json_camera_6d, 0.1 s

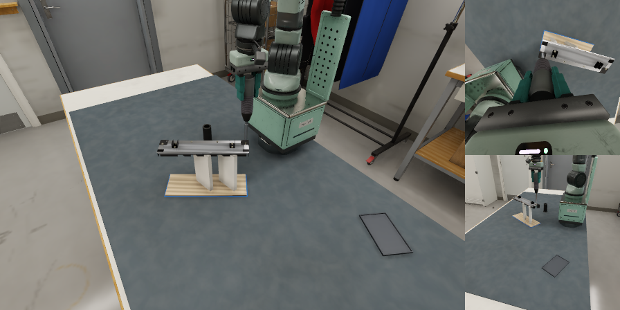R 45 -182 748, 1 77 64, -91 27 -32, 37. Camera 1482, 0 -76 -65
{"arm": {"position": [0.045, -0.182, 0.748], "rotation": [0.417, 0.577, -0.702, -0.909, 0.270, -0.317], "gripper": 0.037}}

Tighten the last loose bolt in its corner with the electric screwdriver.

{"arm": {"position": [0.045, -0.185, 0.745], "rotation": [0.417, 0.577, -0.702, -0.909, 0.270, -0.318], "gripper": 0.027}}
